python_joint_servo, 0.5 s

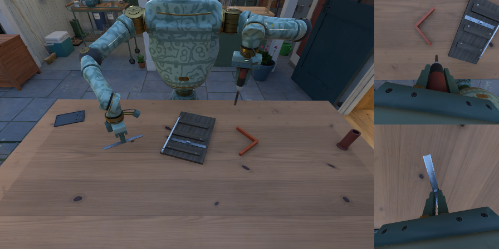R joints 77 38 -81 74 -135 97 -112, 565 -263 75, 1 0 -100, 88 48 1, 7. L joints 102 63 -83 127 138 -119 -88, 389 258 272, 0 -1 -100, -22 -97 1, 32. Torso joints 309. Base. Camera 1105 21 690, -72 0 -69, -1 100 1
right.servo_j([1.339, 0.657, -1.417, 1.300, -2.355, 1.693, -1.948])
right.gripper.move(0.007)
left.servo_j([1.773, 1.095, -1.449, 2.214, 2.405, -2.078, -1.534])
left.gripper.move(0.032)
torso.move(0.309)
base.move(0.000, 0.000, 0.000)

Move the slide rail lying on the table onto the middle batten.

right.servo_j([1.292, 0.578, -1.332, 1.362, -2.484, 1.811, -1.218])
right.gripper.move(0.000)
left.servo_j([1.804, 1.241, -1.409, 2.057, 2.501, -2.214, -1.748])
left.gripper.move(0.022)
